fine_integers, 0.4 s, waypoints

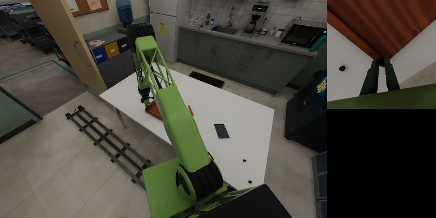R 809 72 55, -1 0 -100, -100 -9 1, 17. Base. Head -19 50. Camera 13 169 964, 61 -21 -77, -33 -94 0
80857,7216,5477,23130,-21184,-43,1670,0,0,0,-3349,8716

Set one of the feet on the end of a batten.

80977,7241,5285,23135,-21184,-36,1381,13,6,-1,-3327,8723
